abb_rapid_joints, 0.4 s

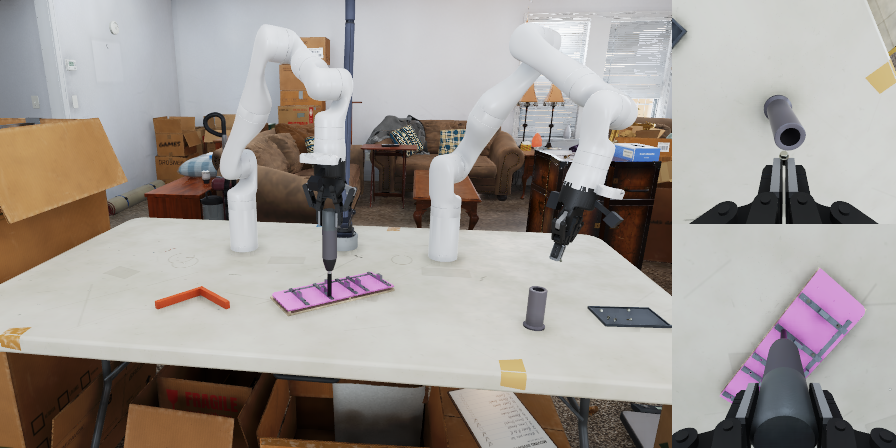R joints 50 33 14 77 -8 72 -51, 446 20 228, -1 -1 -100, -26 -97 1, 37. L joints -47 35 -21 85 -2 65 -22, 499 540 187, 6 -23 -97, 78 -60 20, 2. Camera 1583 190 542, -95 -13 -28, -13 99 0
T_ROB_R: MoveAbsJ [49.9,32.9,13.6,76.7,-7.8,72.0,-51.0], vmax, fine, tool0;
T_ROB_R: g_MoveTo 37.1;
T_ROB_L: MoveAbsJ [-46.7,35.1,-20.9,85.3,-1.9,64.9,-21.6], vmax, fine, tool0;
T_ROB_L: g_MoveTo 1.6;

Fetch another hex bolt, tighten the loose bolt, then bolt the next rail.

T_ROB_R: MoveAbsJ [49.9,33.0,13.6,77.3,-7.8,71.2,-50.9], vmax, fine, tool0;
T_ROB_R: g_MoveTo 0.0;
T_ROB_L: MoveAbsJ [-41.8,31.5,-16.4,91.2,-10.1,62.8,-44.0], vmax, fine, tool0;
T_ROB_L: g_MoveTo 0.0;
